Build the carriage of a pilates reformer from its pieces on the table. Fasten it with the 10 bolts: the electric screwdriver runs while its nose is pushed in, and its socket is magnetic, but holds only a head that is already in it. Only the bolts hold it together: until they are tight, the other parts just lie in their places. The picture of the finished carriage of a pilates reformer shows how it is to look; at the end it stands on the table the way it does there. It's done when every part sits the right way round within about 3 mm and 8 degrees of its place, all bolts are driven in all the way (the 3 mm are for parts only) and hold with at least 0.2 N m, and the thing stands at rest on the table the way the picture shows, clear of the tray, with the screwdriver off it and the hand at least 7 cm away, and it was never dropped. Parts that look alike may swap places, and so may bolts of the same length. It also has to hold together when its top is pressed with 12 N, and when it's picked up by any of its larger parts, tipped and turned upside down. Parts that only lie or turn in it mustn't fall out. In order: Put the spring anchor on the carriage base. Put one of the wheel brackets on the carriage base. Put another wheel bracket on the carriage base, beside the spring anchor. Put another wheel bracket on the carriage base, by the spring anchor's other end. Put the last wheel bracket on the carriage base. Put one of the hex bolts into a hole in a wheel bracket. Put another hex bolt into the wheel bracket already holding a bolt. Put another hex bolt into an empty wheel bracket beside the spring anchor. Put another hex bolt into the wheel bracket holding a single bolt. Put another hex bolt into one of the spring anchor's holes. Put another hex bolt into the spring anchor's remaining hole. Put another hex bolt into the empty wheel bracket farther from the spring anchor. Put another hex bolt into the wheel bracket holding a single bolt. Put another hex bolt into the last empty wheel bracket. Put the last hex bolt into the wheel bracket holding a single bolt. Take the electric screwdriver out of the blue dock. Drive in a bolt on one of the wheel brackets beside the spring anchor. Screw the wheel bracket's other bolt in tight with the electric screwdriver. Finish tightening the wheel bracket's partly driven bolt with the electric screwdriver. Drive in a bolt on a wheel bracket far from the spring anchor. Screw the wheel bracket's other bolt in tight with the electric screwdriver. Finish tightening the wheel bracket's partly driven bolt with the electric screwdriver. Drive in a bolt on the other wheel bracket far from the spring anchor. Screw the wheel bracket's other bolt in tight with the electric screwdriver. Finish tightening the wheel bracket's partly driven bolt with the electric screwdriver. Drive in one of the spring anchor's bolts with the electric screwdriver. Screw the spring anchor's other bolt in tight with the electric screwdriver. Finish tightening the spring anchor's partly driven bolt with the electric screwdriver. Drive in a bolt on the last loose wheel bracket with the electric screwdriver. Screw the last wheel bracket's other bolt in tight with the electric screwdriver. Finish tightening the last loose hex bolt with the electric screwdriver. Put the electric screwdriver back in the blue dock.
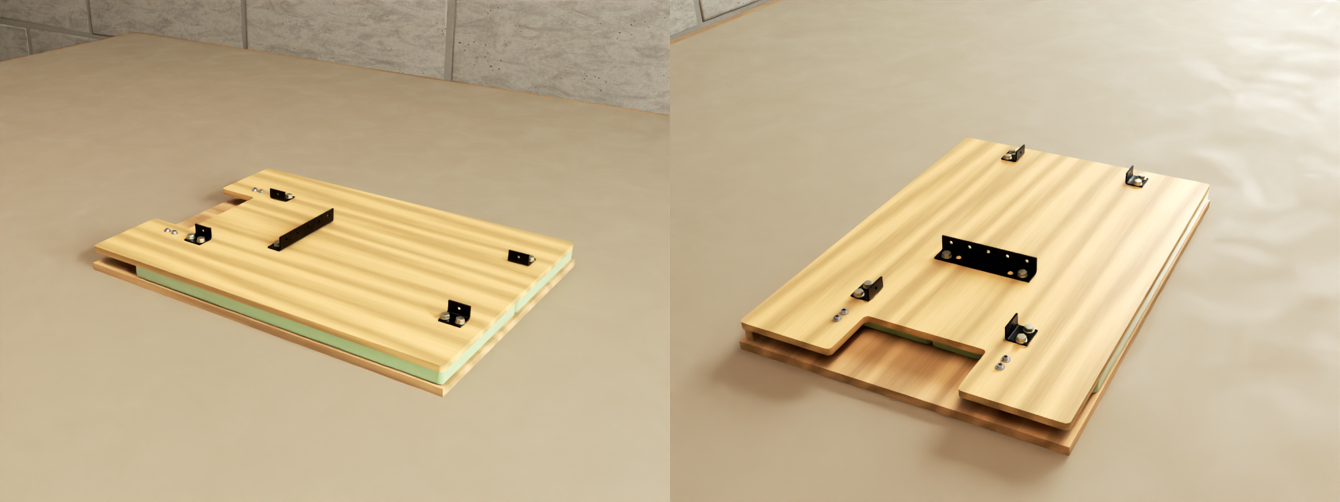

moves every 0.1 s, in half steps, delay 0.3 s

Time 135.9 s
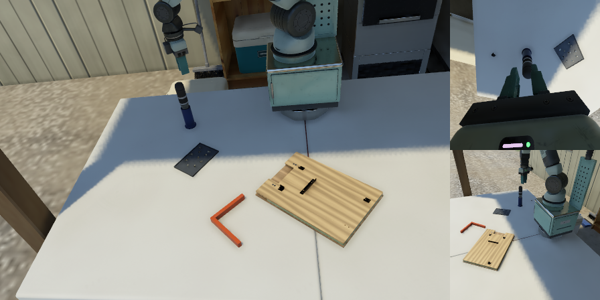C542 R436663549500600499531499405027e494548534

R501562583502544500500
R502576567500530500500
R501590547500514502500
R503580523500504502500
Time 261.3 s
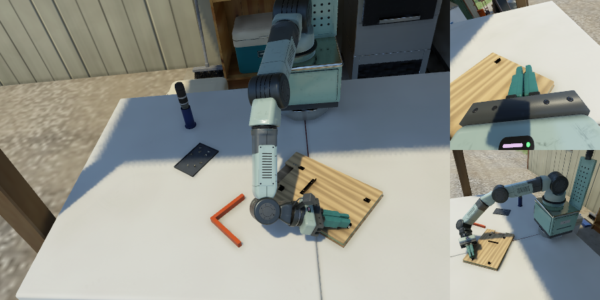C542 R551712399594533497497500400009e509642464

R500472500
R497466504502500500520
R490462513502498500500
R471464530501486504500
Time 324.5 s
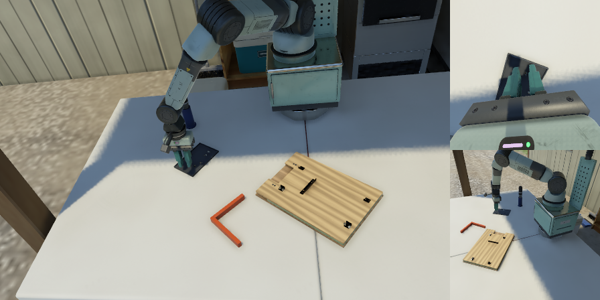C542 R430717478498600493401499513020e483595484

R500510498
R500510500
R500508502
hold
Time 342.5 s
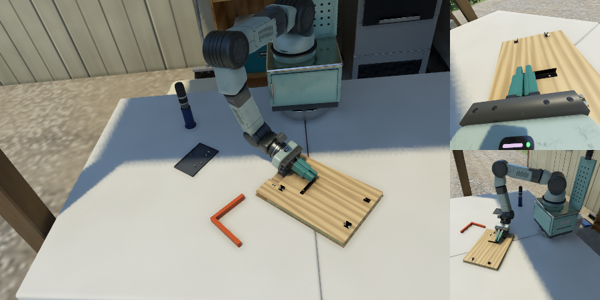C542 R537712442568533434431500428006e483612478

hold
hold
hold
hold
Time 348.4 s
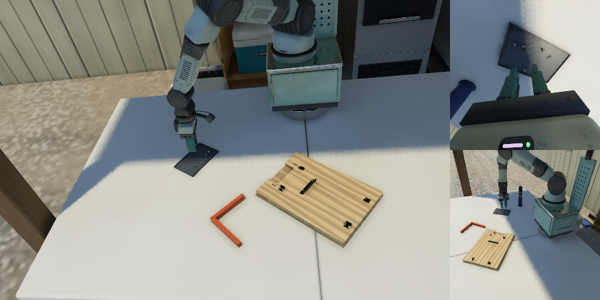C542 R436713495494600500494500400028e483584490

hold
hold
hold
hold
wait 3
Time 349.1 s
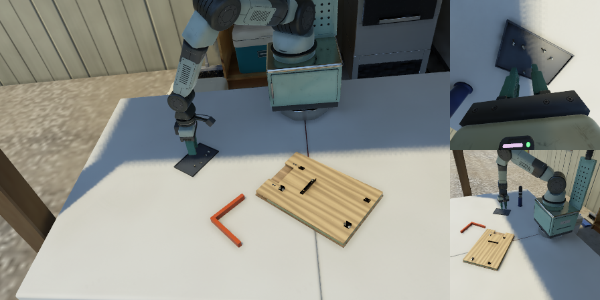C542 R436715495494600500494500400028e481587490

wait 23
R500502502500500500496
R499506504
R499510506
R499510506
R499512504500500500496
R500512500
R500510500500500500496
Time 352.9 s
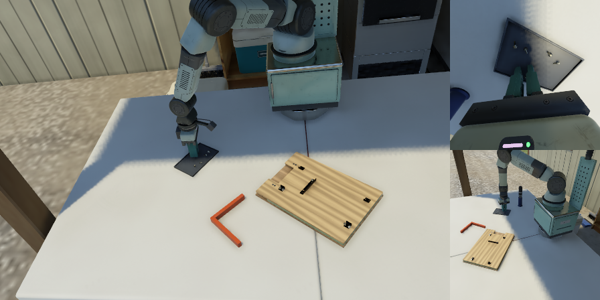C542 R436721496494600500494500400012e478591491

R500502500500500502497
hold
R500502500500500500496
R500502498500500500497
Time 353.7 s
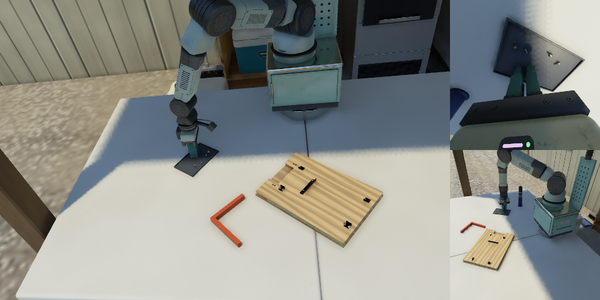C542 R436721496494600500494500400007e478591491

hold
hold
hold
hold
hold
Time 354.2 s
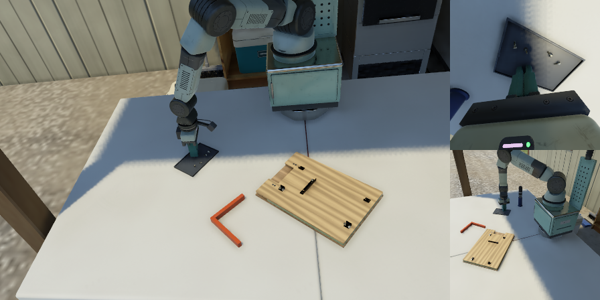C542 R436721496494600500494500400006e478591491

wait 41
R500494500
R502484500
R502472500
R502460498
R514450490501502496500
R540444478500508488500
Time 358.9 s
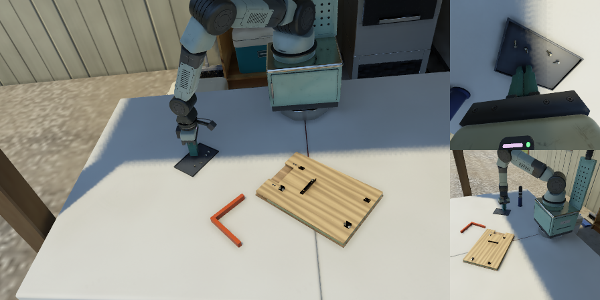C542 R436720496494600500494500400006e478589491

R566448466497512479500
R586460457496516471500
R592476454495520467500
R597486452495522465500
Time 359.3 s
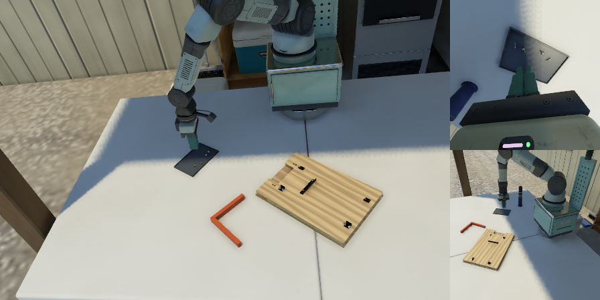C542 R440709494498600500492500400006e486582490

R595492450493522465500
R595494446489522464500e503502496
R596494444488524462500
R592496445485524463500
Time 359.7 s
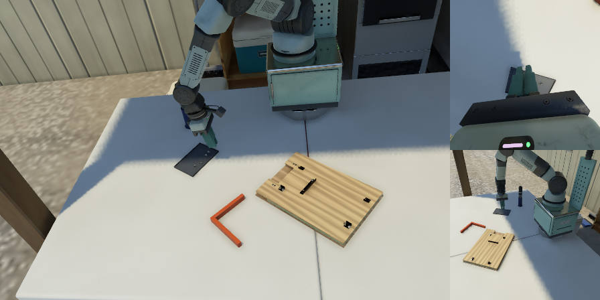C542 R460703484521598495477500403006e493578487

R592498445483524465500
R590496445483522465500
R590494445481522465500
R590494445479524466500e480522499
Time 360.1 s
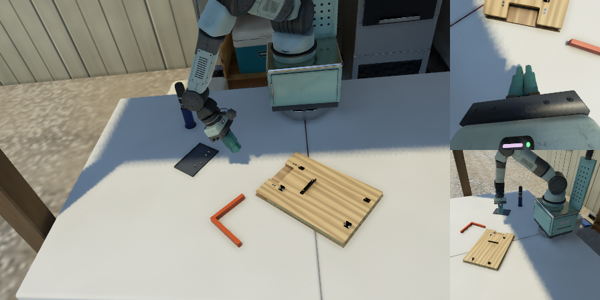C542 R481701472544588481461500408006e493578487

R589494447479524468500
R587496447476522470500
R588500445476522470500
R586504445476522472500
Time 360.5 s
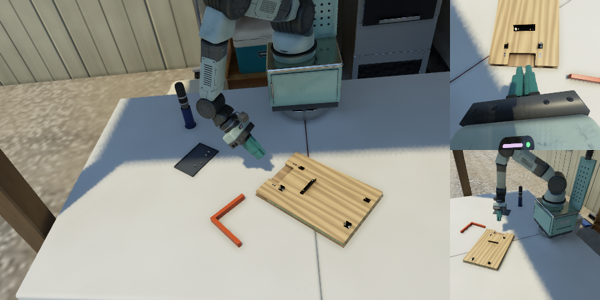C542 R503700458561568459444500417006e488583487

R583514446477522476500
R577528449481518481500
R558536463484512487500
R531536483491508493500
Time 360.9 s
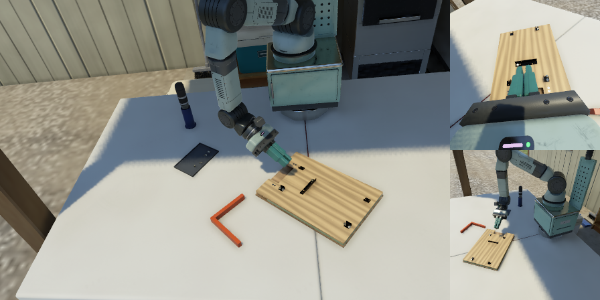C542 R520700447565547441433501426006e485591485

R511530496
hold
R500504500
hold
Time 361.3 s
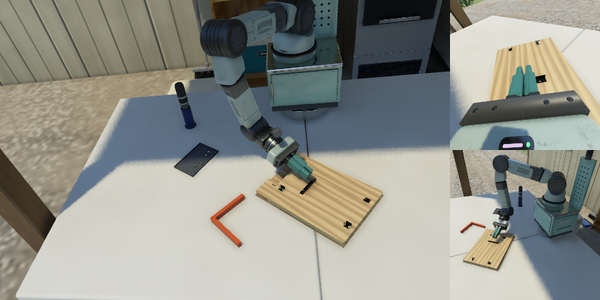C542 R533707439563533430425501433006e483608479

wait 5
R498500498
R490500488
R477500476
R474502472
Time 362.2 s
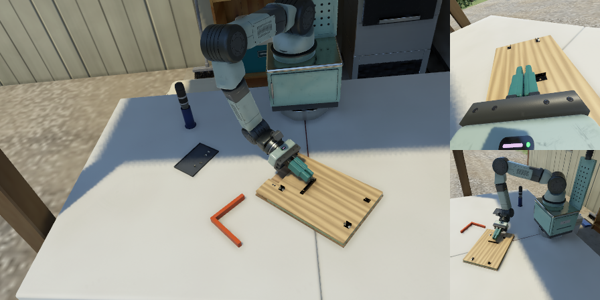C542 R533709439563533430425500433006e483609479

R476506474
R483510481
R491510491
R497510495500500502500
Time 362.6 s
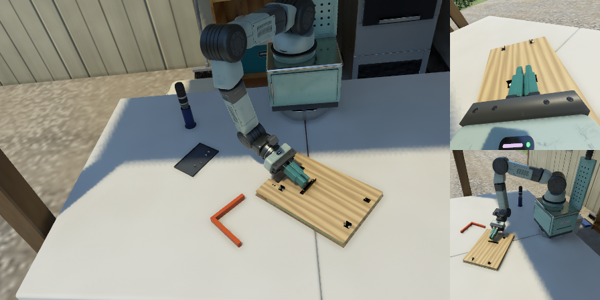C542 R528709434563533430425500433006e482608480

R500508500
R500506500
hold
R500502498
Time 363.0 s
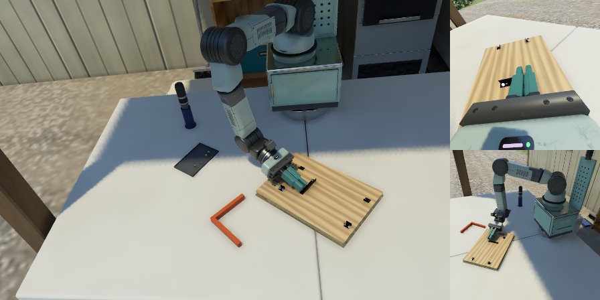C542 R527711432563533430426500433006e482610479

hold
R500500500
hold
hold
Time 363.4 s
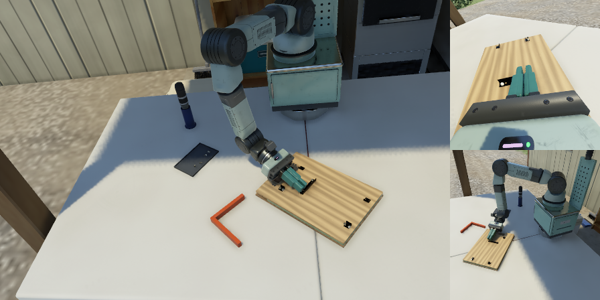C542 R527712432563533430426500433006e482611479

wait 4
R500502498
hold
R500502500
hold
hold
hold
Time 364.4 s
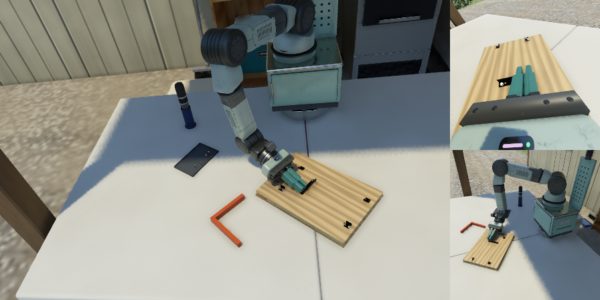C542 R527712432563533430426500433006e482611479

hold
hold
hold
hold
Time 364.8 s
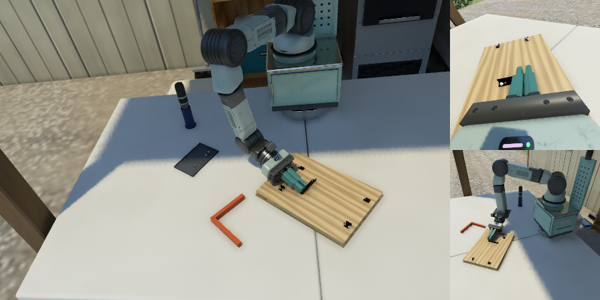C542 R527712432563533430426500433006e482611479

hold
R500502500
R500504500
R500504500
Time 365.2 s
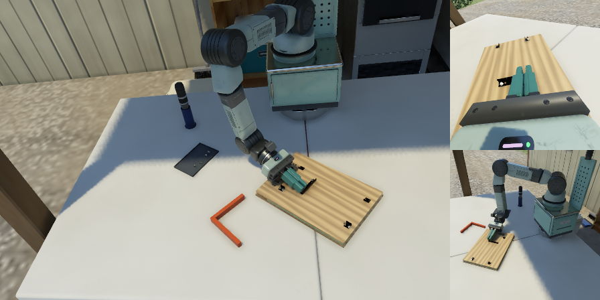C542 R527712432563533430426500433006e482611479

hold
hold
hold
hold
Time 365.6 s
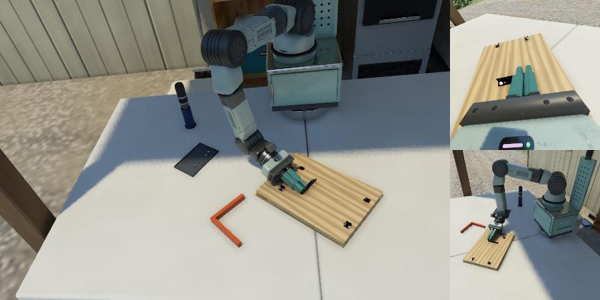C542 R527713432563533430426500433006e482612479

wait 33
R500500500500500500504
hold
hold
R500496500
R500490500
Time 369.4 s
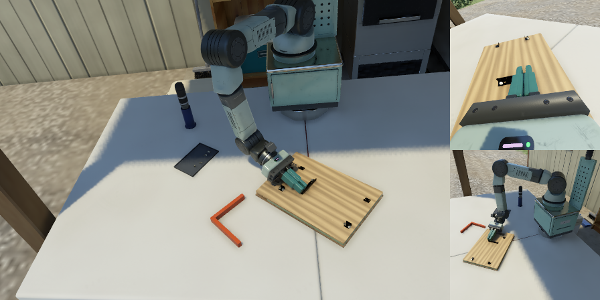C542 R527713432563533430426500433008e482612479

R498478498
R498466498500500500518
R491460503502500500500
R481460507
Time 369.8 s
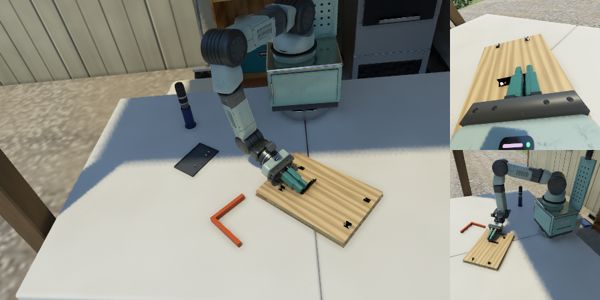C542 R527712432563533430426500433010e482611479

R456466520509504507500e503444519
R432478532518510515500
R419486538522512518500
R413492541526514518500
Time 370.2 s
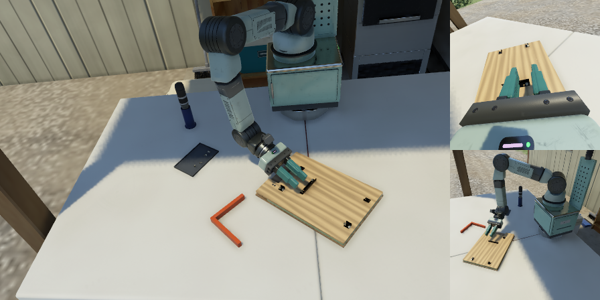C542 R524704433563534430425500433028e482602481

R412498543527514520500
R412502547529514521500
R412508547531516519500
R414512543531516519500
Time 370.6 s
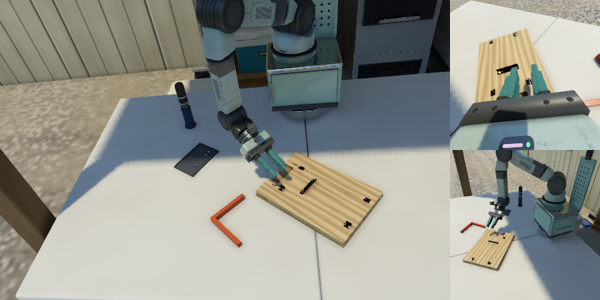C542 R505700442549555433419501442028e484585489

R414512543532514517500
R410510545532516517500
R410506545532516517500
R408504544534514515500
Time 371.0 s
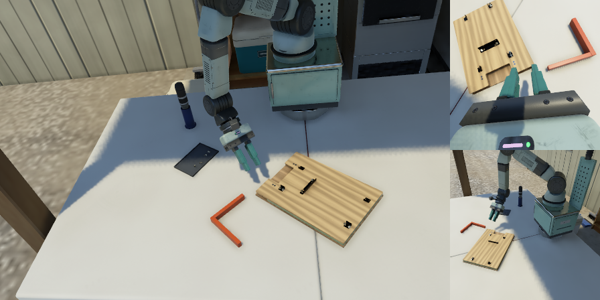C542 R488701451534573441413501450028e486579492

R408506542534514513500
R410510543534516513500e521516469
R417514542533514511500
R417518542533514511500
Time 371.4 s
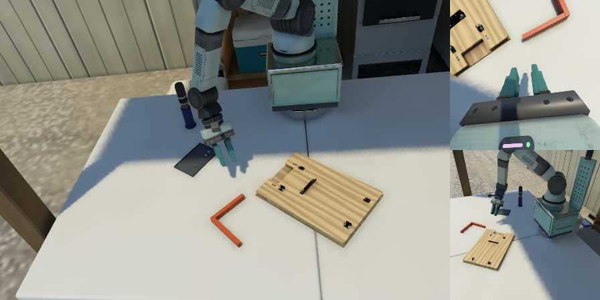C542 R468703461519589458408501461028e489576492

R421526542529512509500
R429536538523510506500
R452540525514506504500
R478538511506502503500
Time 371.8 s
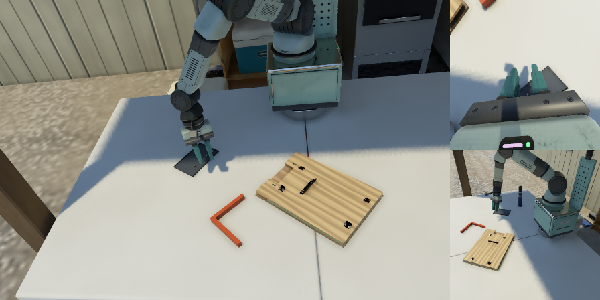C542 R449706471507598481404502472028e492582485

R493526503
hold
hold
hold
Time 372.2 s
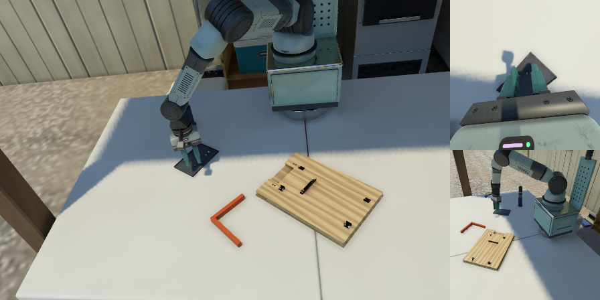C542 R438714476504600492403502477028e488593481

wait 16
R500502500500504498496
R500504500503514496500
R498508502505518497496
R498510502503518496496
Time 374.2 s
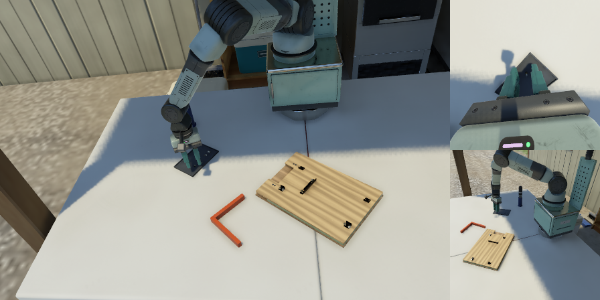C542 R438715476504600492403502477028e488594481

R498510502502516498496
R498512502502512498496
R500514502502506498496
R500512502500502500496
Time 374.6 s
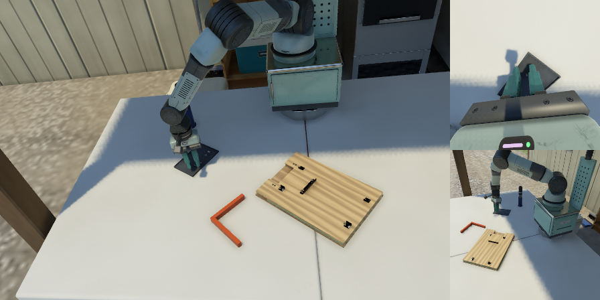C542 R438717476505600494401505489020e488596480

R500510500500500500497
R500510500
R500506500
R500504500
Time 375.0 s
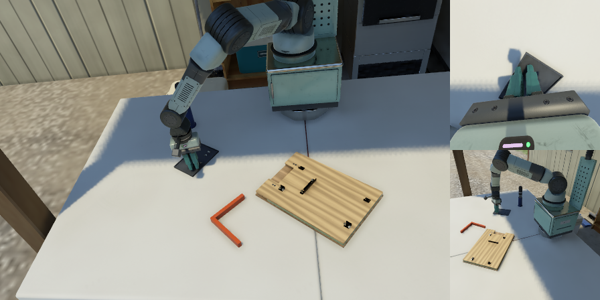C542 R437719477506600494400505494010e487599479

hold
R500502500
R498502500500500500497
R498502500500500500505
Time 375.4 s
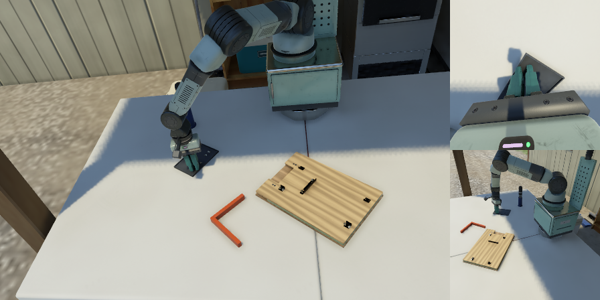C542 R437721477506600495400506494010e487600479

hold
R498500500500500502505
hold
hold
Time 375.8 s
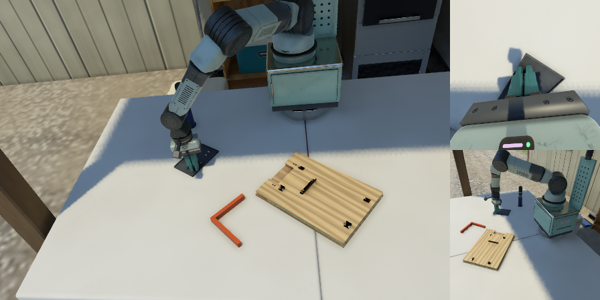C542 R437721477506600495400506494007e487601479

hold
hold
hold
hold
hold
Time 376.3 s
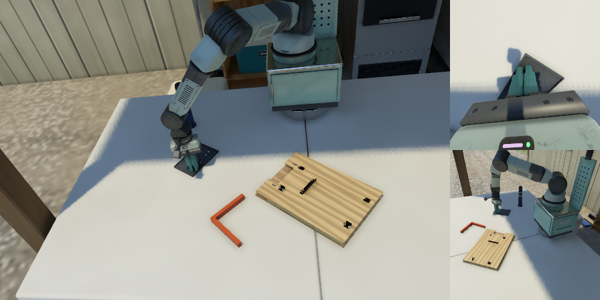C542 R437721477505600495400505494006e487600479

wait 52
R502496500
R502486500
R502474500
R504460499
R516452490498490500500
R545452473492470499500e532450505
R567460460486450498500
